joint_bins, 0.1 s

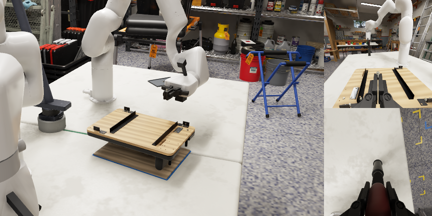R joints -43 5 -8 117 1 57 -36, 373 -709 197, 2 -1 -100, -27 -96 1, 34. L joints 0 25 4 126 80 94 -151, 434 50 185, -26 -97 1, -97 26 0, 2. Camera 670 -1010 610, -22 89 -40, 96 26 5

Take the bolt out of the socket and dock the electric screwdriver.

128 128 128 128 129 128 128 177 128 128 128 128 128 128 128 0
